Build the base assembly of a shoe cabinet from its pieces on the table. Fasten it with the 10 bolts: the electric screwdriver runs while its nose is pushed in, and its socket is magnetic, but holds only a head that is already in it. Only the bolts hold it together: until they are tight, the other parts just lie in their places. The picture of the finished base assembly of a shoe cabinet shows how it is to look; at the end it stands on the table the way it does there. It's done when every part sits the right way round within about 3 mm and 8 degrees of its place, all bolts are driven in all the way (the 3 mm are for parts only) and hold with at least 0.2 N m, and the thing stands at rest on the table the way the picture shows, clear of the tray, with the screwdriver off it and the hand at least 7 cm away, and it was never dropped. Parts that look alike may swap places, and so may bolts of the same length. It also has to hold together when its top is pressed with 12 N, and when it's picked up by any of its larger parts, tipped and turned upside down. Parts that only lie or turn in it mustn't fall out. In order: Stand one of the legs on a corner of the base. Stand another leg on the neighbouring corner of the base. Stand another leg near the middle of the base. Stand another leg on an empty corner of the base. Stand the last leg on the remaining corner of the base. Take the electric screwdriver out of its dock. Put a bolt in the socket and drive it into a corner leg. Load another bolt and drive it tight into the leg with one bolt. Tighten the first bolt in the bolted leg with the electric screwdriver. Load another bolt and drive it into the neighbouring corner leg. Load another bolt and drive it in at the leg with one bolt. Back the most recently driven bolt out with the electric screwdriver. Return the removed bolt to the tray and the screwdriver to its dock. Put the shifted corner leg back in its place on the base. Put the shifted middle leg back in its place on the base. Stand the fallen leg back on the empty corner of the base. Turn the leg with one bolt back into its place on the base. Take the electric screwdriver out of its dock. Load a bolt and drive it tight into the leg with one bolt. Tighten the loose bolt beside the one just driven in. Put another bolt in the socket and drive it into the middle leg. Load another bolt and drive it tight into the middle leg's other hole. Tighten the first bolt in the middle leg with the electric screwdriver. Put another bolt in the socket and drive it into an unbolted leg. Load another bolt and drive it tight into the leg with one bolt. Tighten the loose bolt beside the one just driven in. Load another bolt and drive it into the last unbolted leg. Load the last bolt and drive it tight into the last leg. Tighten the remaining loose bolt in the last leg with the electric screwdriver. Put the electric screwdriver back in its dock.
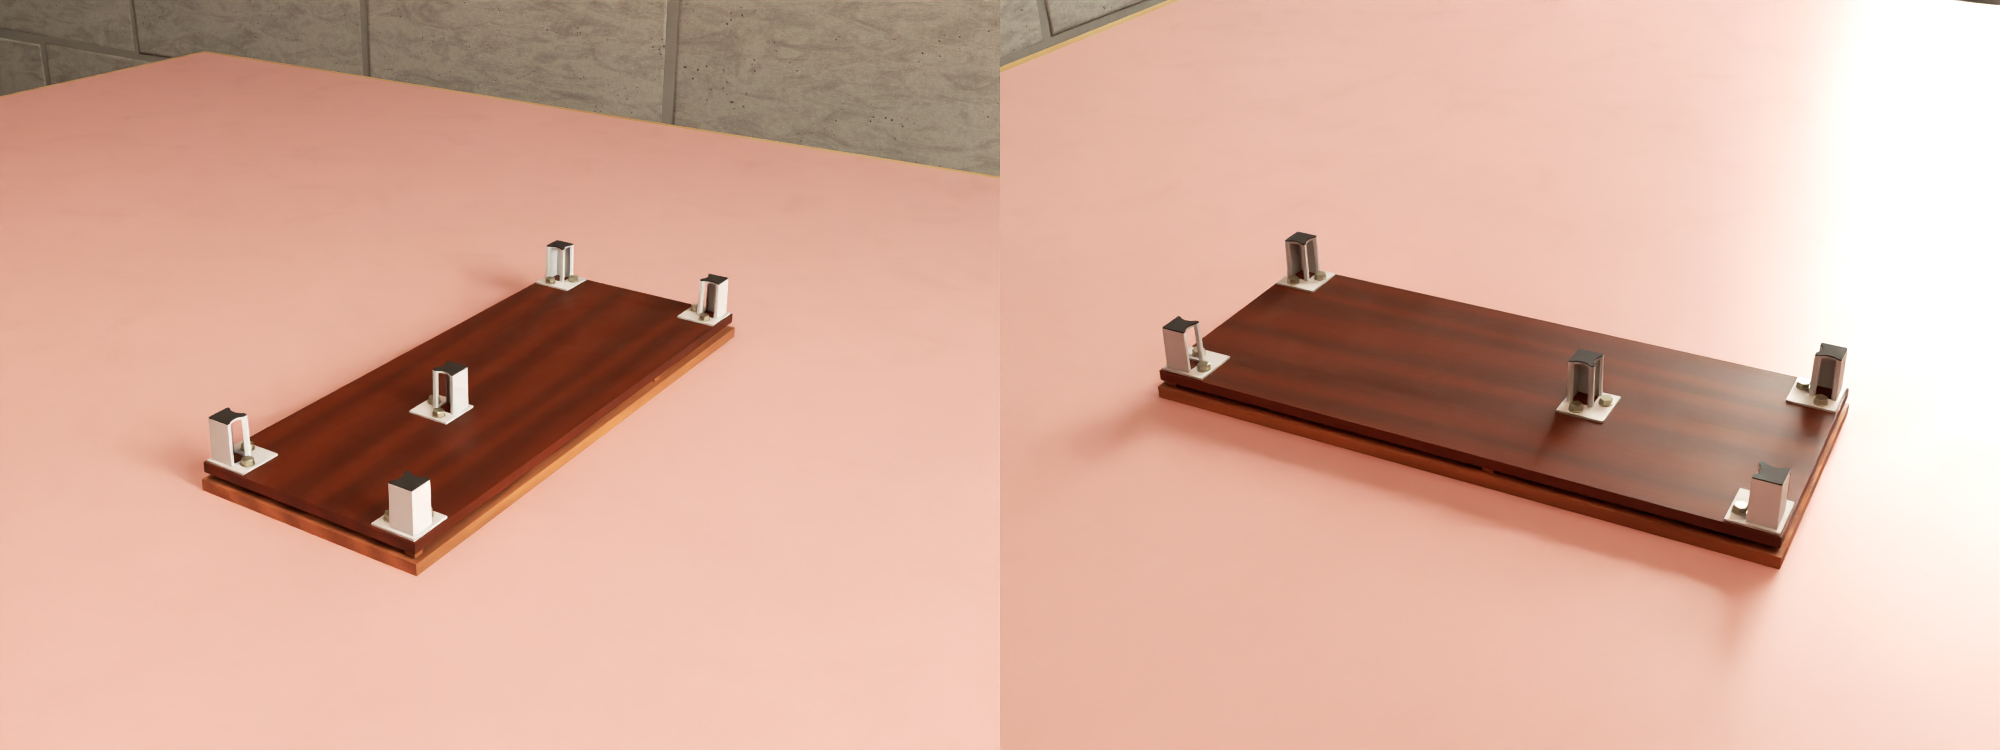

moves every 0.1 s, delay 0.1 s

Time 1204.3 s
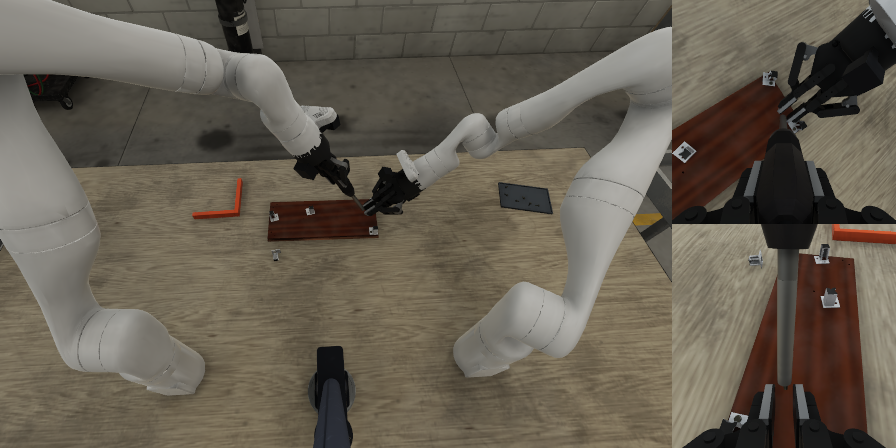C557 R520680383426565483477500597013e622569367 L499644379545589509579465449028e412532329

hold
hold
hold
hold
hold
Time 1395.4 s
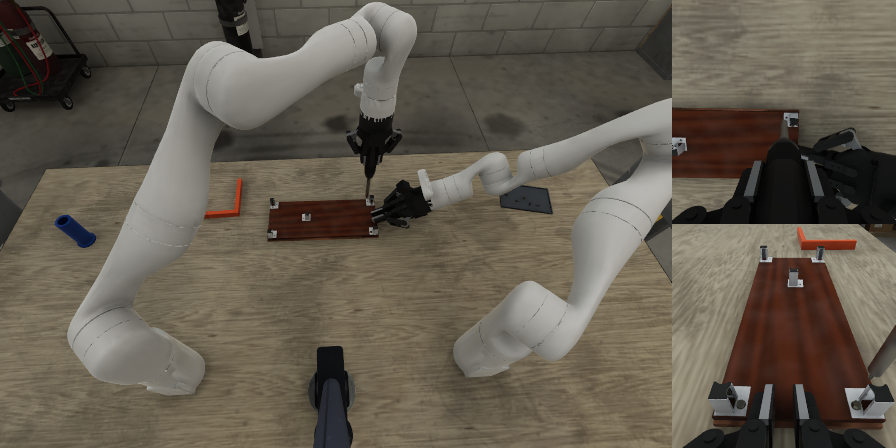C557 R527690384414550495494499600013e647596363 L521651401501600500600499507028e464562348

L501507500
L501504500
L501501501
L501501500
L501501500
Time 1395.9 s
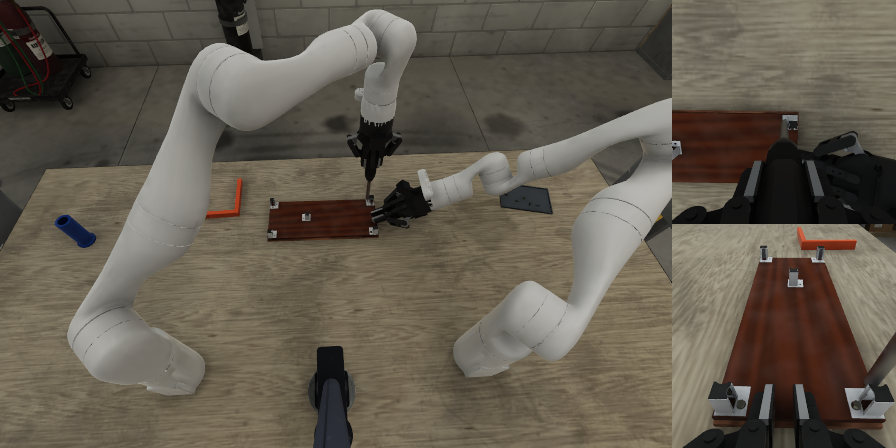C557 R527690384414550495494499600013e647596363 L521654402501600500600499507028e465563348

L500502500
L500502500
L500502499
hold
L501500499
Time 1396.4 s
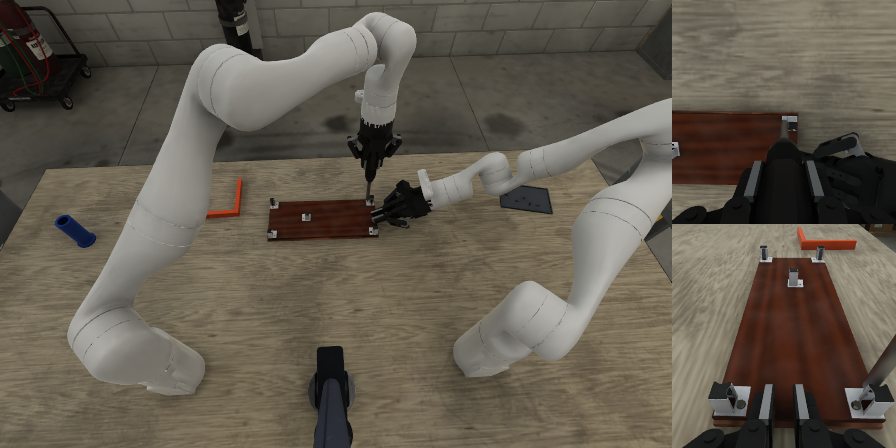C557 R527690384414550495494499600013e647596363 L521655401501600500600499507028e465563348

hold
L502500500
hold
L500499500
L498499500
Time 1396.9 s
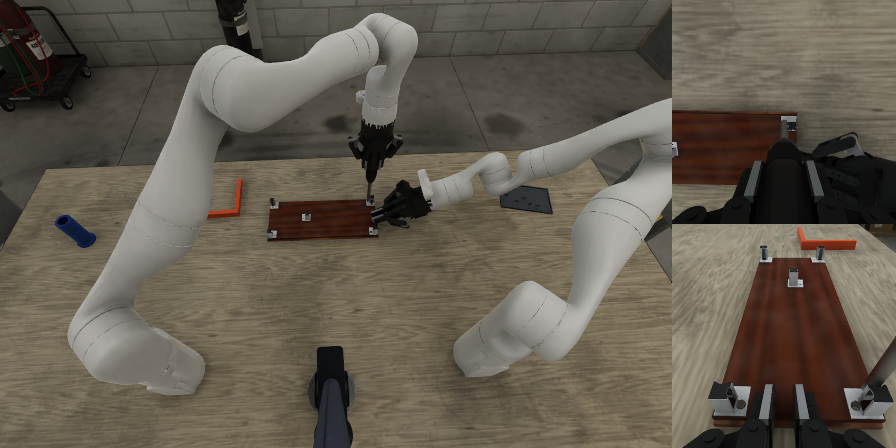C557 R527690384414550495494499600013e647596363 L522655401501600500600499507028e465563348

hold
L499499500
hold
L501500500
L500501500
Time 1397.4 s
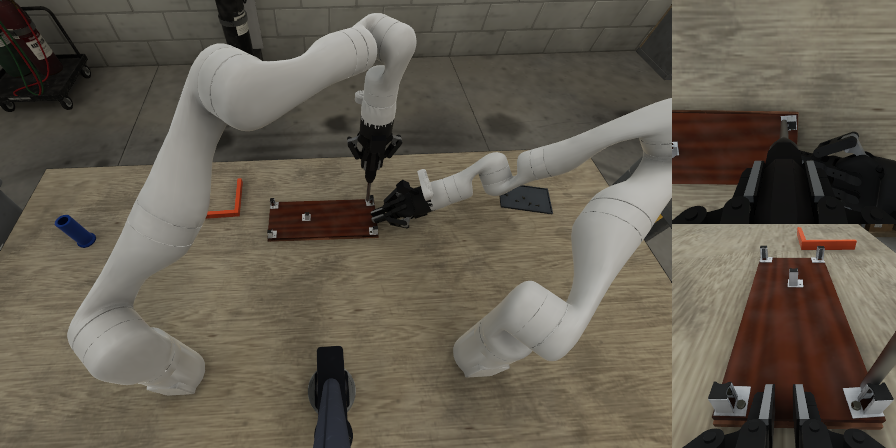C557 R527690384414550495494499600013e648596363 L521655401501600499600499507028e465563348

L500501500
hold
hold
hold
L500500500
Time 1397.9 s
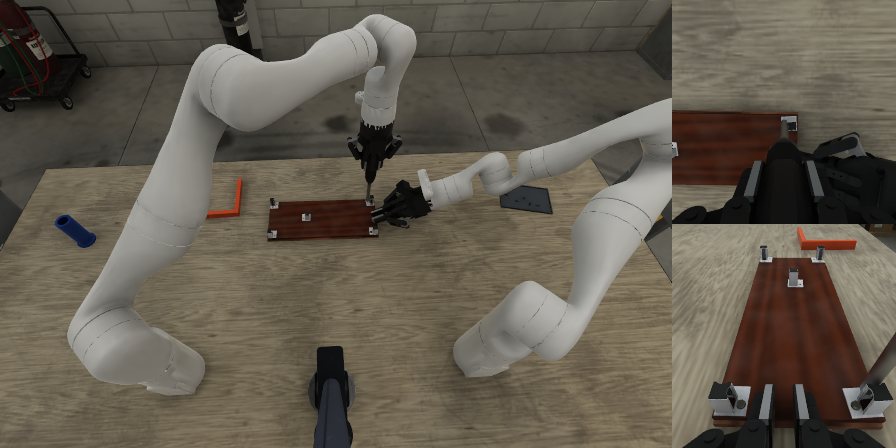C557 R527690384414550495494499600013e647596363 L522656401501600500600499507028e465563348

hold
hold
L500499500
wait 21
L499500500
L499504500
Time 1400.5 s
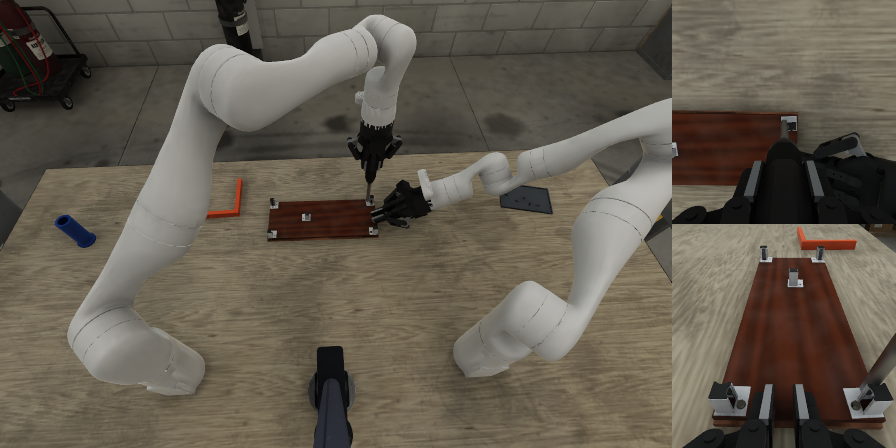C557 R527690384414550495494499600013e647596363 L521656401501600499600499507028e465563348

L498505500
L499507500
hold
L499506500
L498506499
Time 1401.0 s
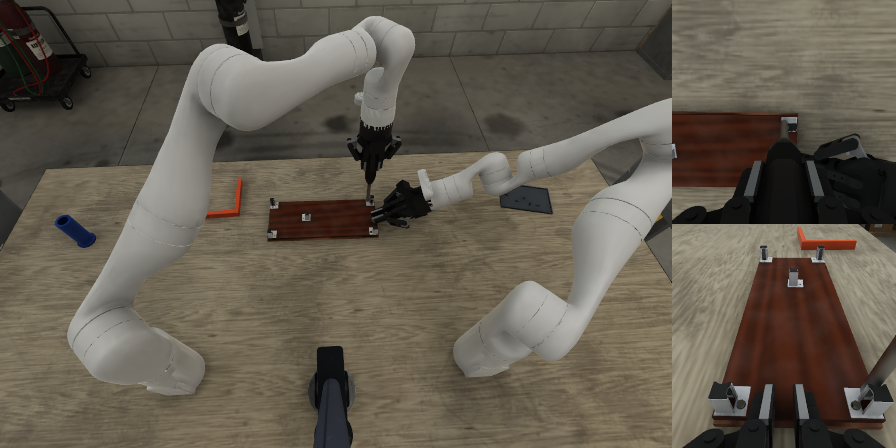C557 R527690384414550495494499600013e647596363 L521656401502600500600498507028e464563348

hold
hold
hold
L499506499
hold
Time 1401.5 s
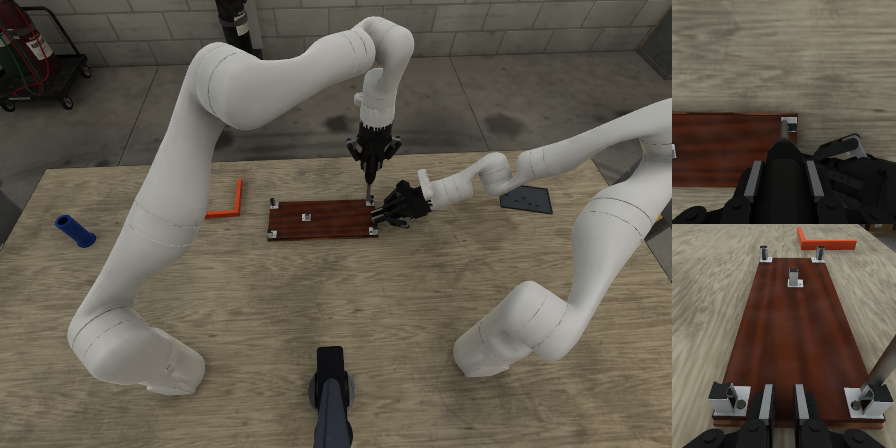C557 R527690384414550495494499600013e647596363 L521656401502600500600498507028e464562348

hold
L499506500
hold
hold
hold
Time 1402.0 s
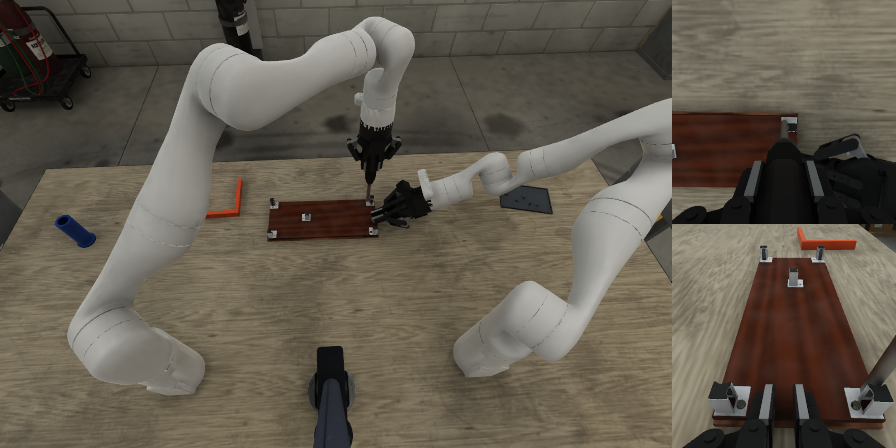C557 R527690384414550495494499600013e647596363 L521657401502600500600498507028e465563348

hold
L499504500
L499500501
L500499501
hold
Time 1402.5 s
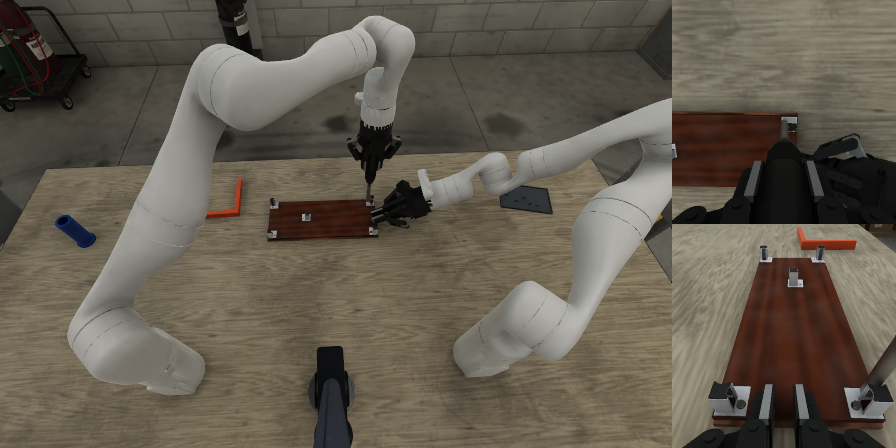C557 R527690384414550495494499600013e647596363 L521656401502600499600498507028e465563348

hold
hold
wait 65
L499500500501500501500
L499500499502500501500
L499499498
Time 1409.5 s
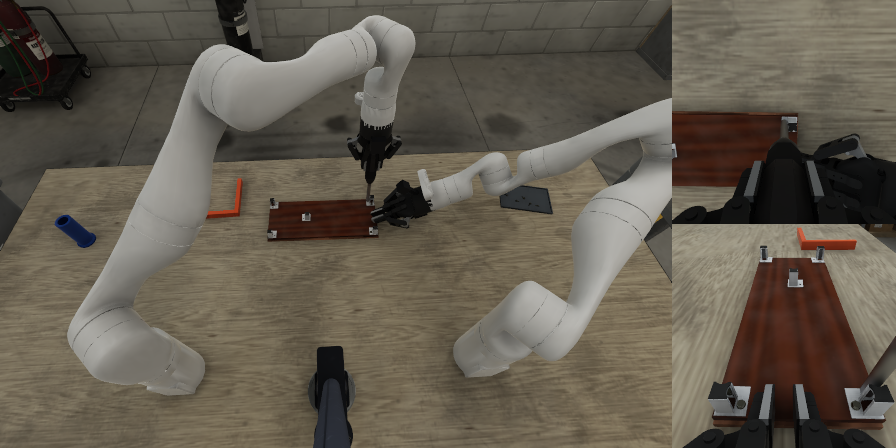C557 R527690384414550495494499600013e647596363 L522656401501600499600499507028e465563349

L499499498502500501500
L499500498502500501500
L500500497503500501500
hold
hold
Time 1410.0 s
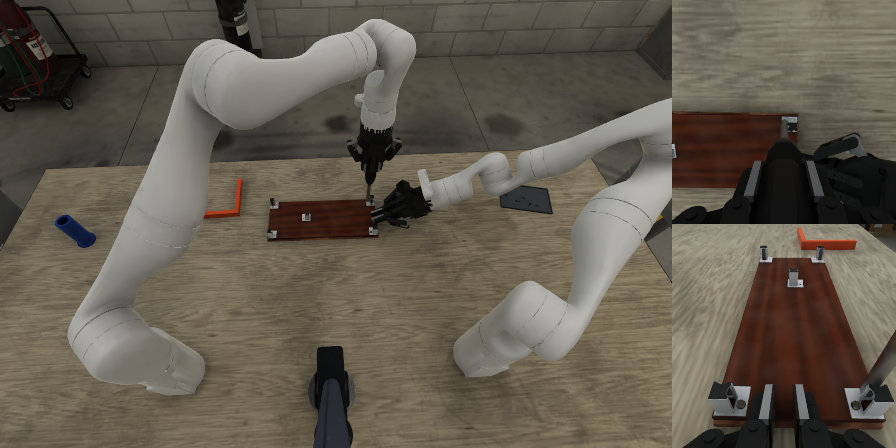C557 R527690384414550495494499600013e648596363 L521656400502600503600498507028e464560346

hold
hold
hold
hold
hold
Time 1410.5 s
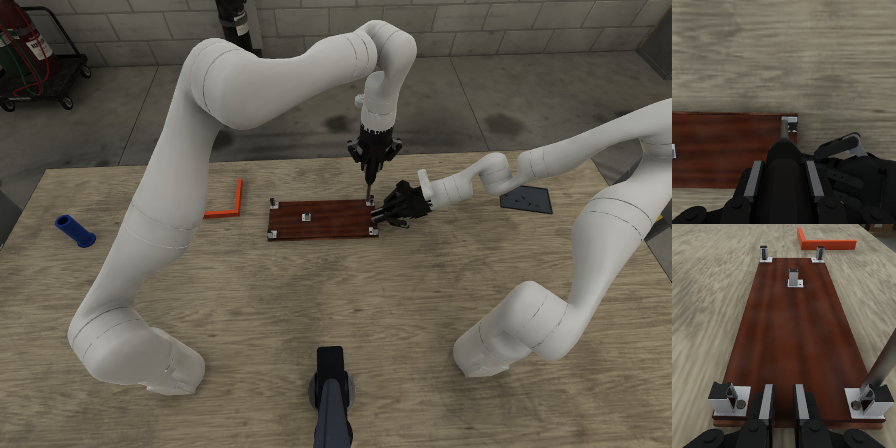C557 R527690384414550495494499600013e647596363 L521656400501600503600498507028e464560345

hold
hold
hold
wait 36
L499501500
L499504500
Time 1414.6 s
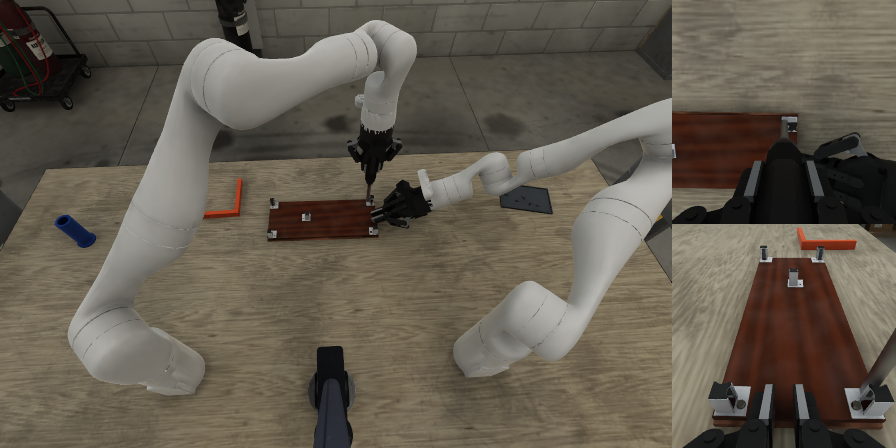C557 R527690384414550495494499600013e647596363 L521656400501600503600498507028e464560345

L498506499
L499508499
L499507499
hold
hold
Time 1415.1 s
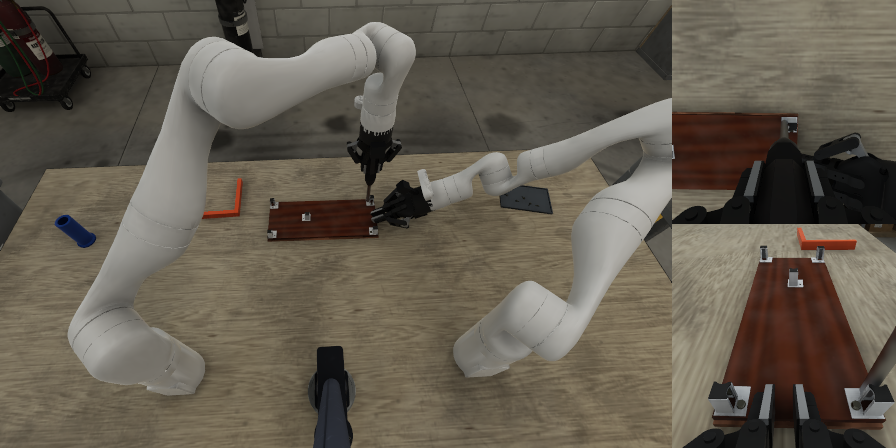C557 R527690384414550495494499600013e647596363 L521657400502600504600498507028e464559345

hold
hold
hold
hold
hold
